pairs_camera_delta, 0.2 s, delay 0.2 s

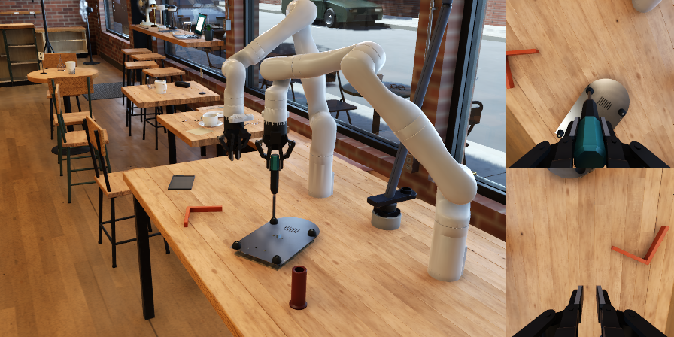R -68 -55 1913, 0 94 35, -89 16 -42, 18. L 72 -18 1691, 0 94 34, 100 1 -2, 27. Camera 1576, 0 -94 -35

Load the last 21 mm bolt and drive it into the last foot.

R: position x=+0 y=+0 z=+0 | L: position x=+0 y=+6 z=+2 rotation rx=+0.1 ry=+0.0 rz=+0.1 grip=-10
